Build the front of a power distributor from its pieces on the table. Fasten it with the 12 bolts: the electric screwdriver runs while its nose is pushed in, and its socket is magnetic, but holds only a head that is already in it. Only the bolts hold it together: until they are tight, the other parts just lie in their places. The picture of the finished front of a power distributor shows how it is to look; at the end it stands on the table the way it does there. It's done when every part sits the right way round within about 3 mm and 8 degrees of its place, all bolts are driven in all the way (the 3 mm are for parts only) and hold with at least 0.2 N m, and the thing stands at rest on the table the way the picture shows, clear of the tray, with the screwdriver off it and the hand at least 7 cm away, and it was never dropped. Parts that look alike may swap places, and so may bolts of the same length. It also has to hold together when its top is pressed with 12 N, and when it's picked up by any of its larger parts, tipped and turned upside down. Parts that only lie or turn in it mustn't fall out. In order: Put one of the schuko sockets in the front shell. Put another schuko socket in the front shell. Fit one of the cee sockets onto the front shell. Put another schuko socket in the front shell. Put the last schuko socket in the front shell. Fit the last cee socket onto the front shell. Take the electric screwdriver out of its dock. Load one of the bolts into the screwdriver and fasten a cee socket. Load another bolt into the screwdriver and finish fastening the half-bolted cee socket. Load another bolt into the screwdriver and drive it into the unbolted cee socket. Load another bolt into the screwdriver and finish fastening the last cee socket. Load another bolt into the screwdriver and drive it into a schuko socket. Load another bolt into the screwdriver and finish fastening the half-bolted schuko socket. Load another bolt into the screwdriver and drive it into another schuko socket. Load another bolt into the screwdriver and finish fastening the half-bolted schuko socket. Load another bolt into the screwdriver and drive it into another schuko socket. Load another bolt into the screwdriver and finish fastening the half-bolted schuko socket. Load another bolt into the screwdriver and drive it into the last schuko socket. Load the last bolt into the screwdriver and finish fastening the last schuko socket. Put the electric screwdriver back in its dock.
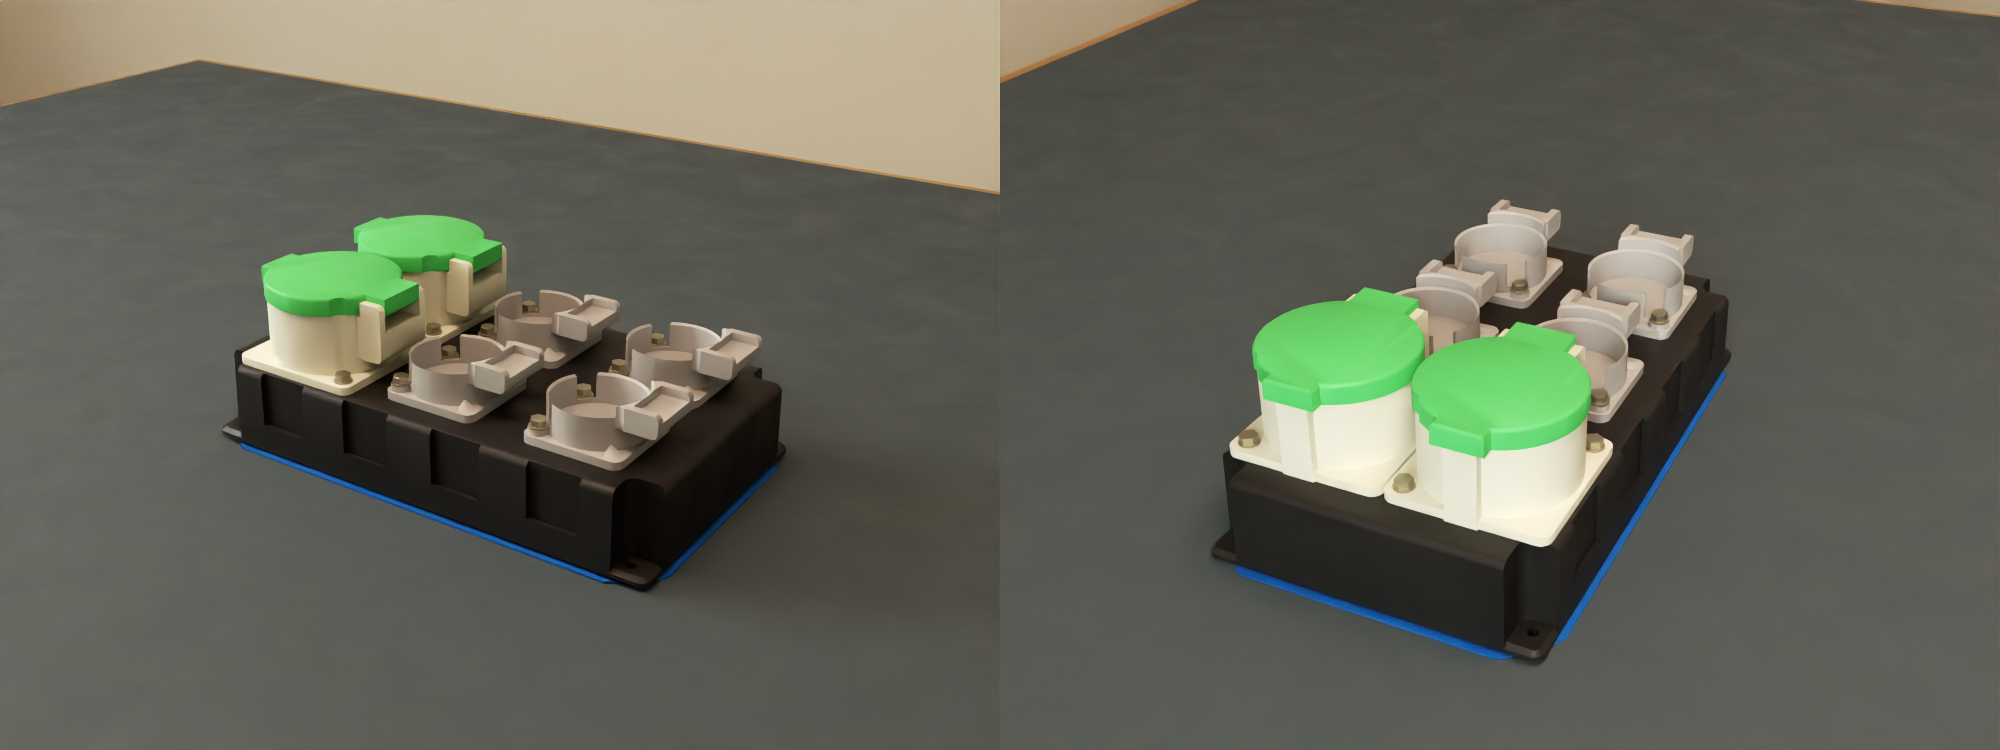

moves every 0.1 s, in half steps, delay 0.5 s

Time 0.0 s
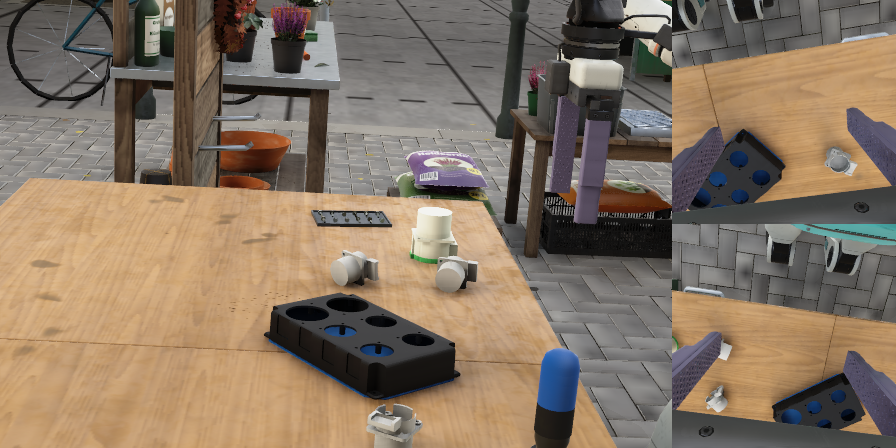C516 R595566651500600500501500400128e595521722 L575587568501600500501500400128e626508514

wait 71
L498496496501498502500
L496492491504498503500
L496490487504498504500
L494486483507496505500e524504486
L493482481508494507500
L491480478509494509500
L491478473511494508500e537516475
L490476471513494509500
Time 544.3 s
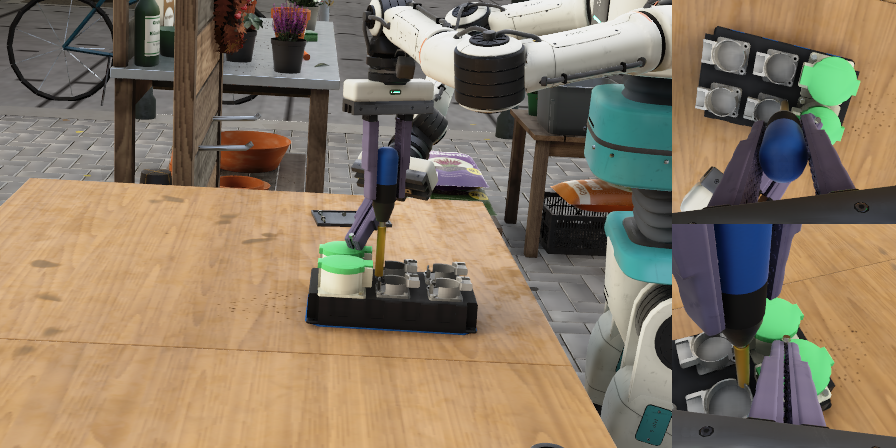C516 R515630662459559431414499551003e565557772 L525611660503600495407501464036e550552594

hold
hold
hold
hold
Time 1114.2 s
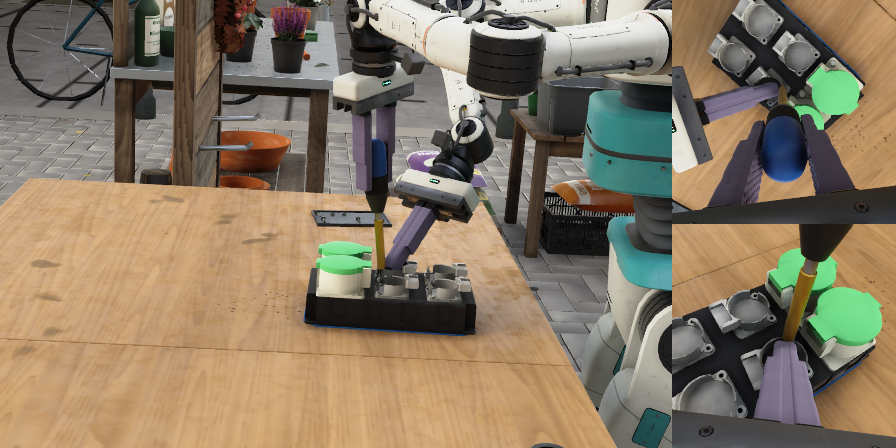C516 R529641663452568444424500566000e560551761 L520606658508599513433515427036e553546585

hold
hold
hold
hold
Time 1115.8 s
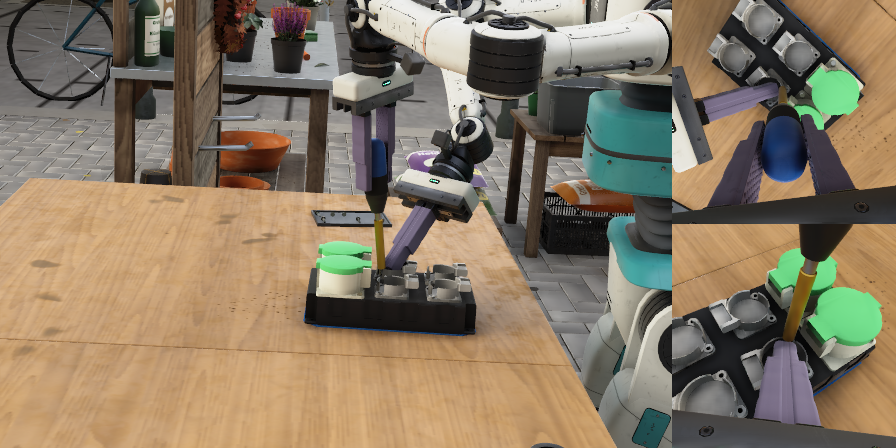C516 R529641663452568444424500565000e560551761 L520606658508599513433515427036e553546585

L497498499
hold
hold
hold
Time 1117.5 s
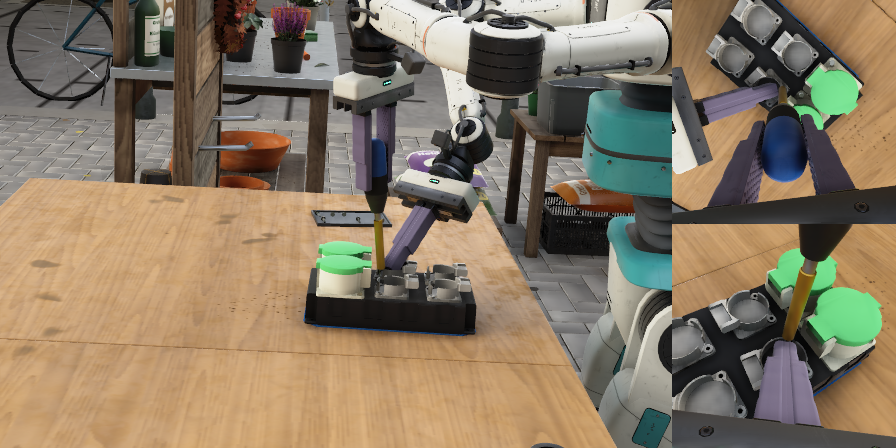C516 R529641663452568444424500566000e560551761 L520606658507599512432514428036e553546585

L497492499
L497492499
L497492499
L497490499
L499488498
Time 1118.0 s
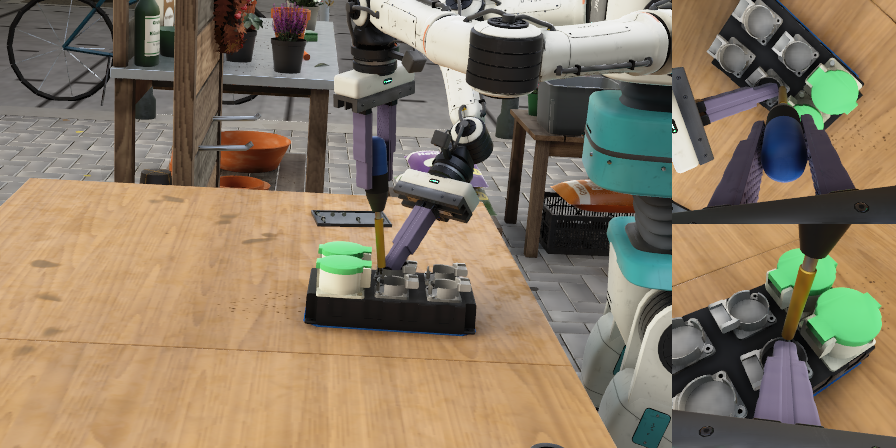C516 R529641663452568444424500566000e560551761 L521605658507599512432514428036e553546585

L499486498
L498486496
L496488497
L497490499
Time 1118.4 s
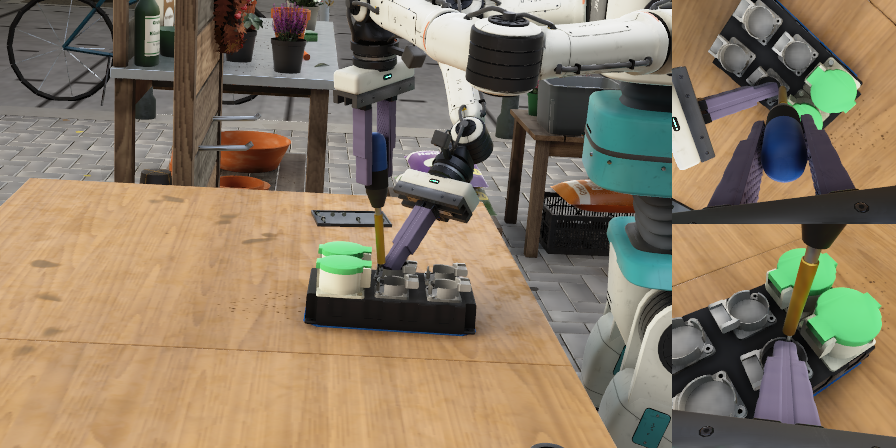C516 R529641663452568444424500566000e560551761 L520603658507599512432514428036e553545585

hold
L498496501
hold
hold
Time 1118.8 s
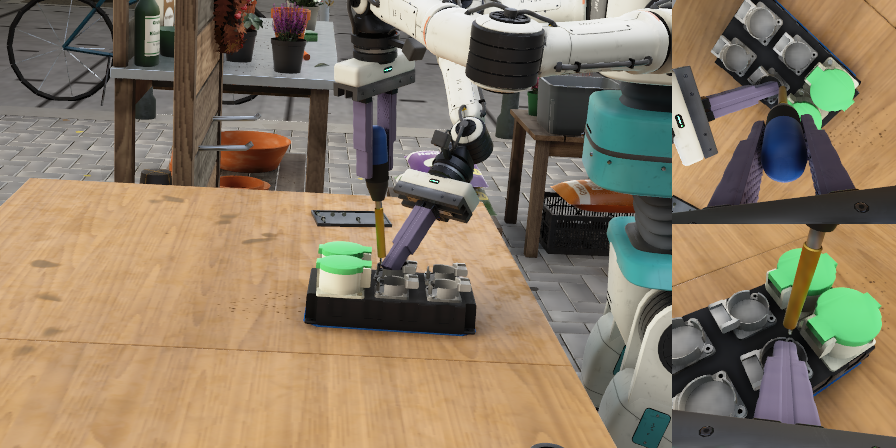C516 R529641663452568444424500566000e560551761 L520600658507599512432514428036e553544585

hold
hold
hold
hold
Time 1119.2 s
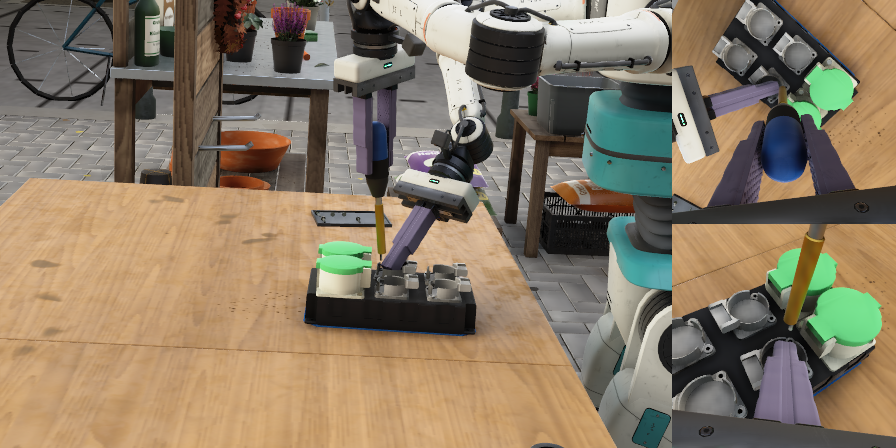C516 R529641663452568444424500566000e560551761 L520599658507599512432514428036e553544585

hold
hold
hold
hold
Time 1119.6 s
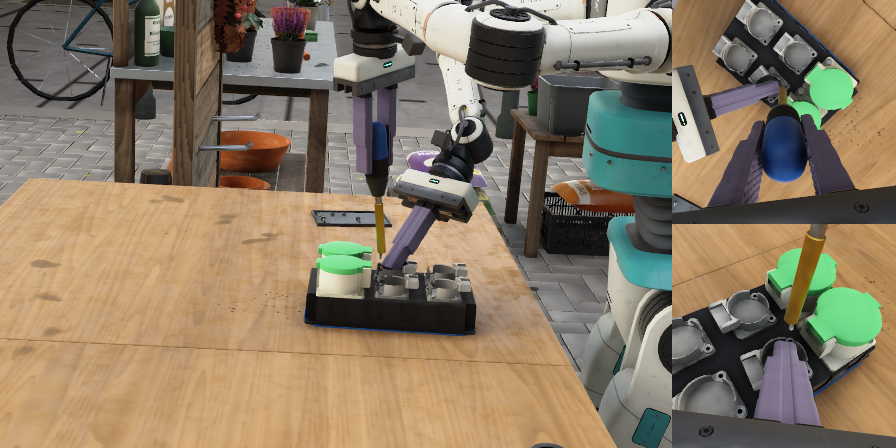C516 R529641663452568444424500566000e560551761 L520599658507599512432514428036e553544585

hold
hold
hold
hold
hold
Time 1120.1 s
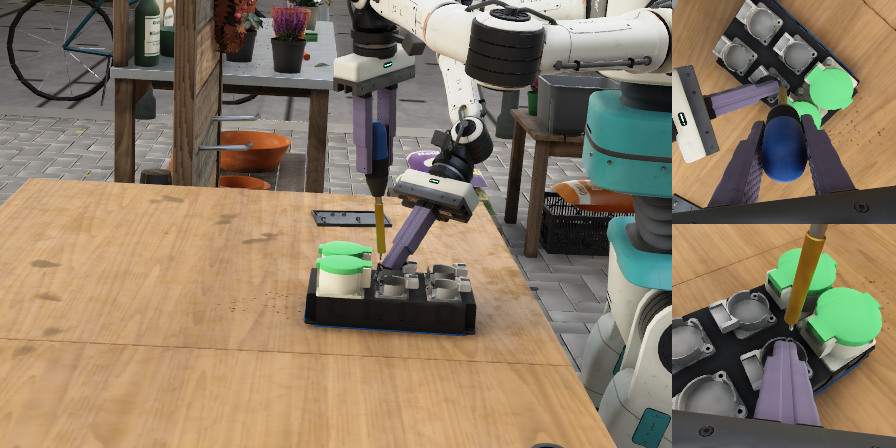C516 R529641663452568444424500566000e560551761 L520599658507599512432514428036e553544585

hold
hold
hold
hold
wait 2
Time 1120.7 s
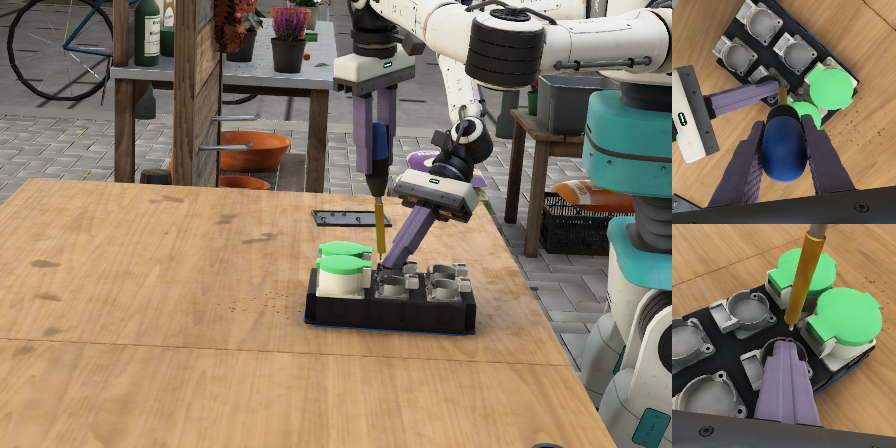C516 R529641663452568444424500566000e560551761 L520599658507599512432514428036e553544585

hold
hold
hold
hold
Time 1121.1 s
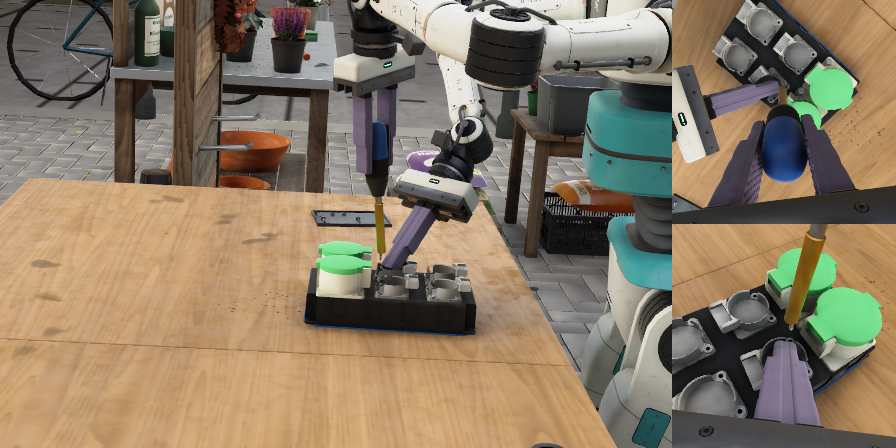C516 R529641663452568444424500566000e560551761 L520599658507599512432514428036e553544585

hold
hold
hold
hold
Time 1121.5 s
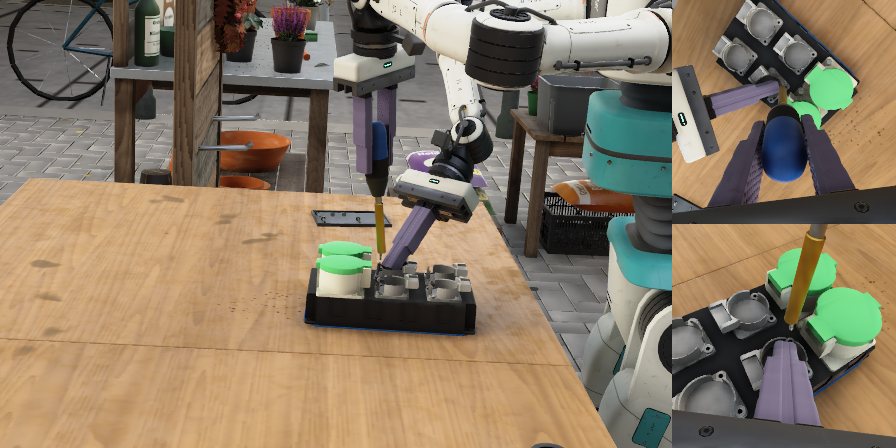C516 R529641663452568444424500566000e560551761 L520599658507599512432514428036e553544585

hold
hold
hold
hold
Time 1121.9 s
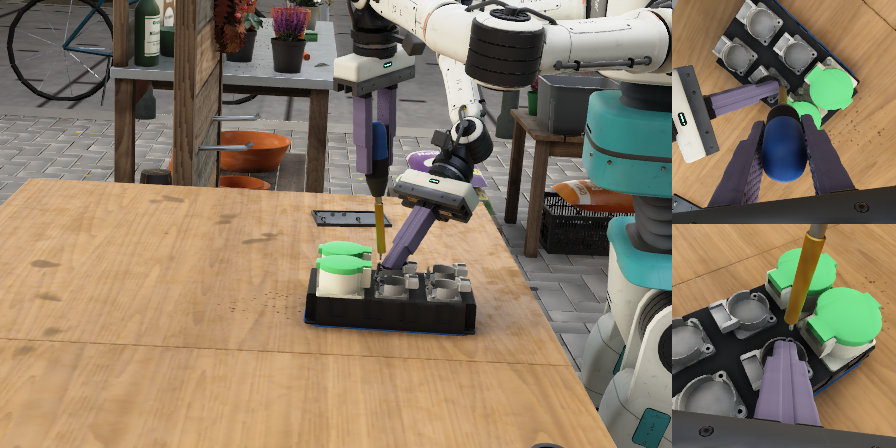C516 R529641663452568444424500566000e560551761 L520599658507599512432514428036e553544585

hold
hold
hold
hold
hold
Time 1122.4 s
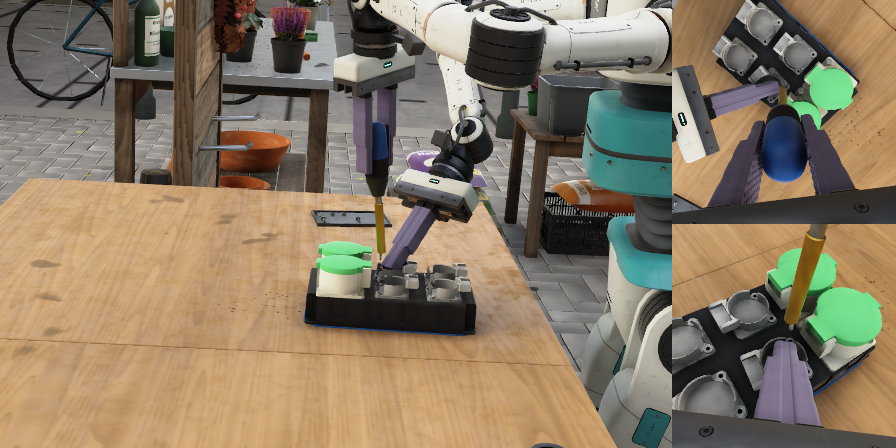C516 R529641663452568444424500566000e560551761 L520599658507599512432514428036e553544585

hold
hold
hold
R502518504 L497496499
R502512504 L497490499
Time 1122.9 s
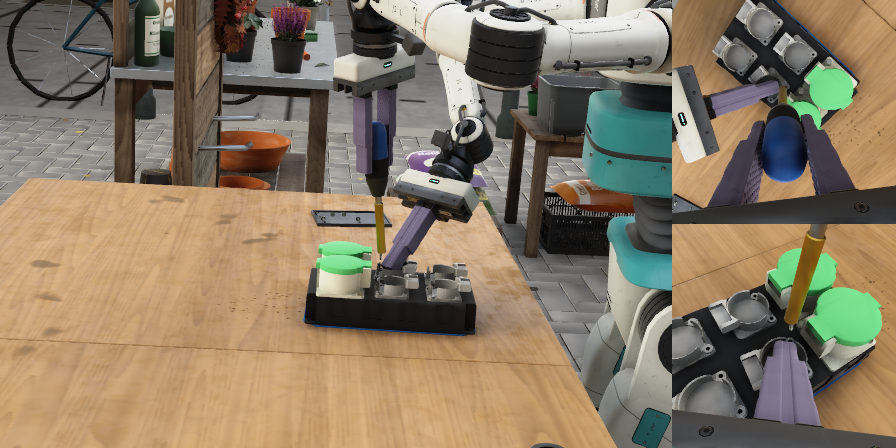C516 R529641663452568444424500566000e560551761 L520599658507599512432514428036e553544585

R502502504 L497478499
R503488501 L500464500
R503470501 L501456502
R503456501 L502456499
R505454506 L500464500
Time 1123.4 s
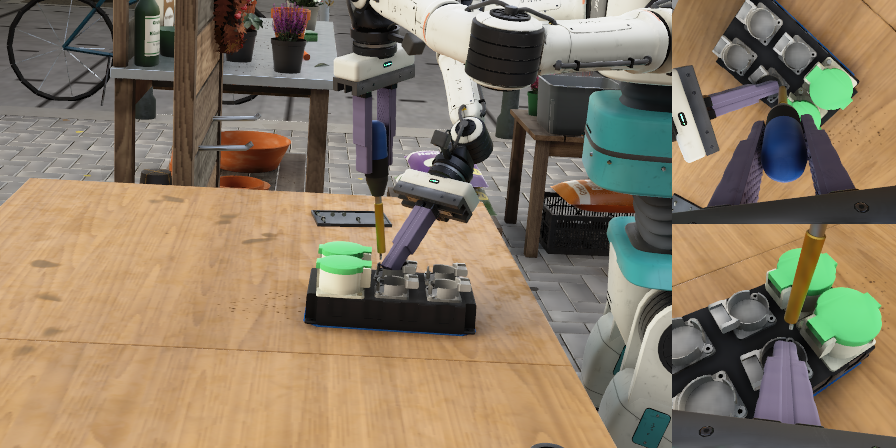C516 R529641663452568444425500566000e560551761 L520599658507599512432514428036e553544585

R511452513 L500474500e500482500
R512452516 L500486500
R515456517
R514468515
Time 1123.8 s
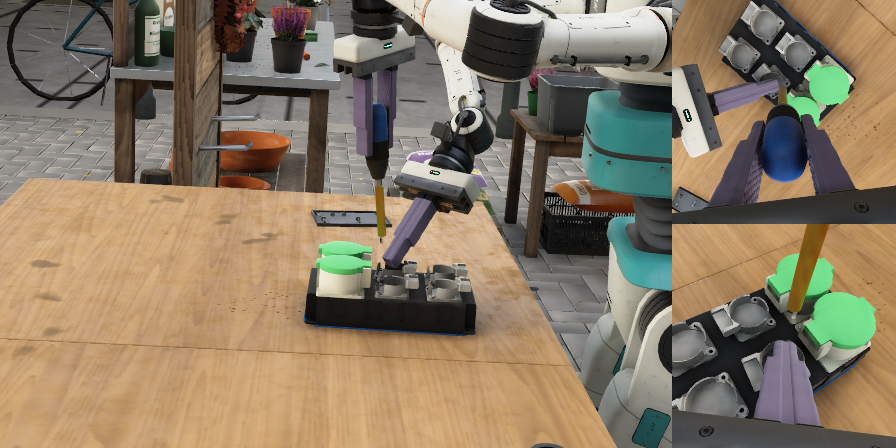C516 R529636663453569445425500566000e560547761 L520591658507599512432514428036e552541586

R507476510
R504488504
R503496501
hold
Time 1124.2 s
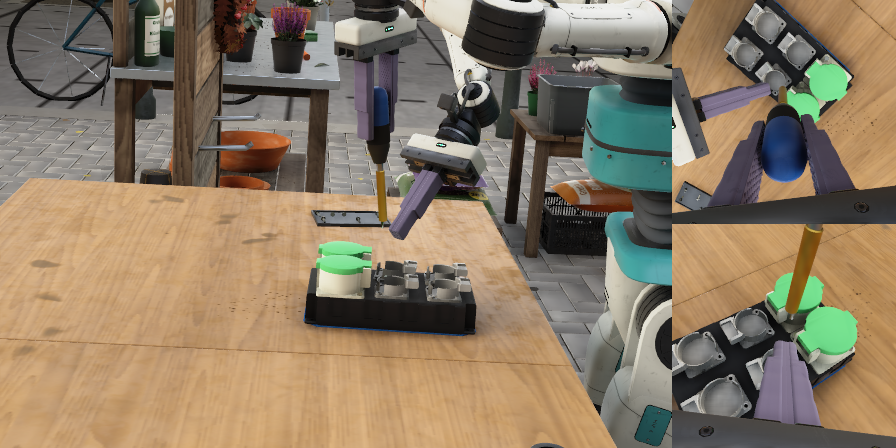C516 R532626666453569445425500566000e560537764 L520586657507599513432514428036e552537586

hold
hold
hold
hold
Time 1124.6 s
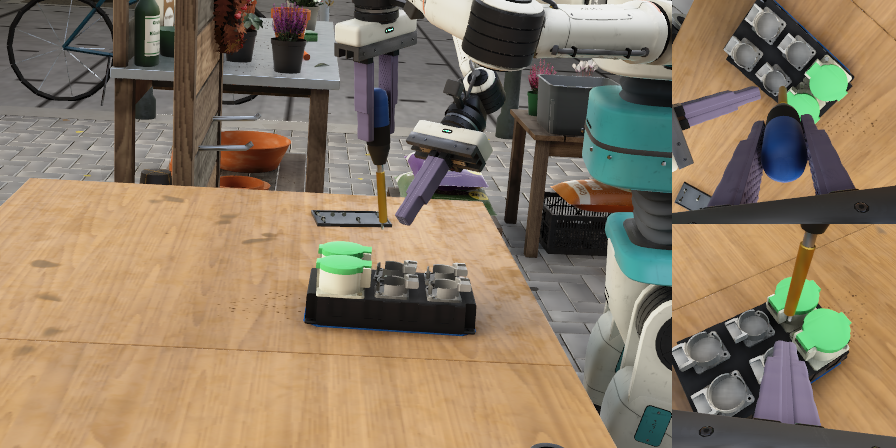C516 R533621668453569445425500566000e561532767 L520587657508599513432514428036e552538586

hold
hold
hold
hold
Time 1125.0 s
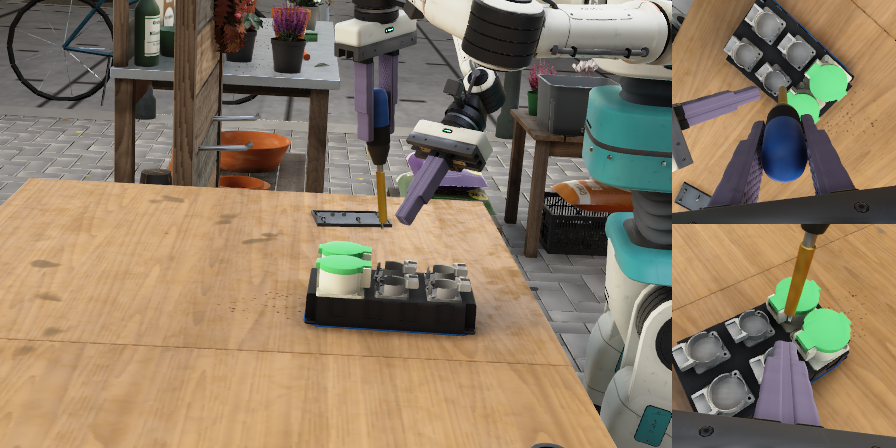C516 R533621668453569445425500566000e561532767 L520587657508599513432514428036e552538586

hold
hold
hold
hold
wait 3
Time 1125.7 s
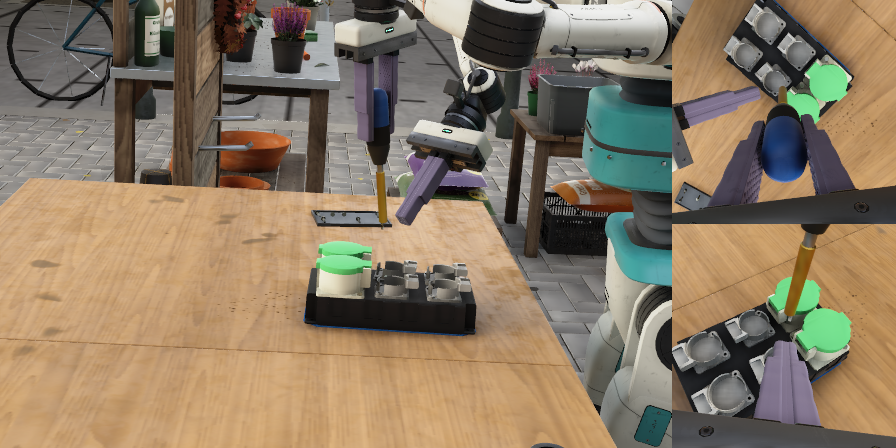C516 R533621668453569445425500566000e561532767 L520587657508599513432514428036e552538586

hold
hold
hold
hold
hold
